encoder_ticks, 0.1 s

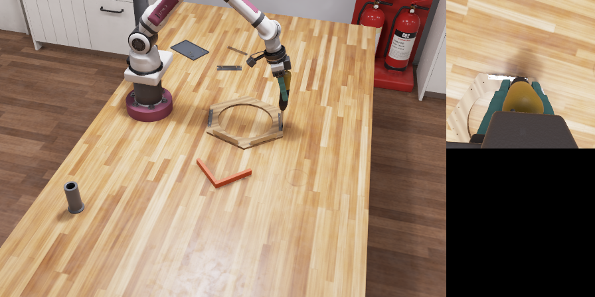R joints 0 31 96 -5 42 -26, 490 11 154, 29 5 -96, 19 -98 0, 31. Camera 603 -1361 1107, -17 73 -66, 97 25 2
2051,2400,3146,1988,2524,1757,31

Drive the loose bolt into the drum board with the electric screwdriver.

2051,2402,3148,1989,2518,1759,0
